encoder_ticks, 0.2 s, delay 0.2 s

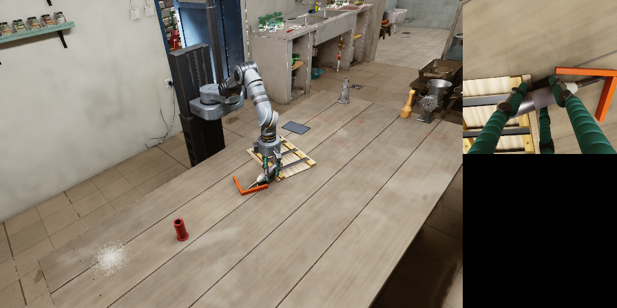R joints -4 26 51 83 -13 54 124, 624 -140 804, 0 2 -100, 34 -94 -2, 52. Torso joints 704. Base. Camera 1296 -894 1657, -64 51 -58, 67 73 -10
1997,2341,2624,2996,1900,2664,3453,52,704,0,0,2048

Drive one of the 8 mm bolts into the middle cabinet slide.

2025,2341,2584,3043,1971,2676,3297,12,704,0,0,2048
